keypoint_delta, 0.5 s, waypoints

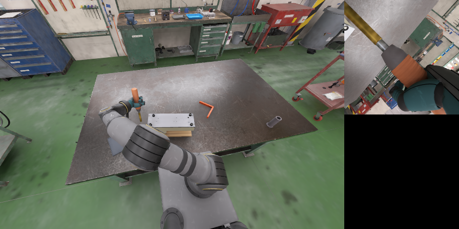R -143 470 447, 91 19 38, -42 23 88, 0, tips 30 53 86, 17 30 59, 5 29 59. Base. Camera 1543, 0 80 59, 100 0 0

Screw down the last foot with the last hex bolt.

R561500557501501501500501501t499502499i501509487m500510489 B500500500
